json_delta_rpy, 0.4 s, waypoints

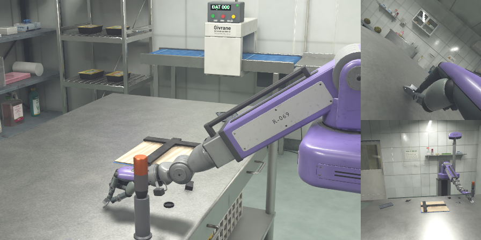R 678 94 28, 56 7 -83, 82 11 56, 0, tips 17 44 122, 17 57 121, 7 34 71, -8 29 64, -17 31 56. Base. Camera -19 1236 652, 37 -88 -28, -92 -39 -1

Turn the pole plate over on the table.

{"arm": {"position": {"x": -0.7, "y": 0.4, "z": -6.2}, "rotation": {"roll": 1.0, "pitch": -7.3, "yaw": 0.0}, "thumb": {"thumb_x": 0.0, "thumb_y": 6.0, "thumb_z": -2.0}, "index": {"index_x": 0.0, "index_y": -4.0, "index_z": -1.0}, "middle": {"middle_x": 0.3, "middle_y": 0.1, "middle_z": -0.7}, "ring": {"ring_x": -0.3, "ring_y": 0.4, "ring_z": -1.8}, "little": {"little_x": 0.6, "little_y": -0.1, "little_z": 1.0}}}
